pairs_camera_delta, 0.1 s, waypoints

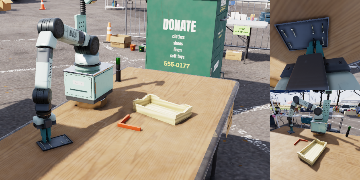R -428 235 1548, -1 94 34, -78 20 -59, 11. Camera 770, 2 -94 -34

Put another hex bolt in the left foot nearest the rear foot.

position x=+1 y=+4 z=+1 rotation rx=-0.1 ry=+0.4 rz=+0.2
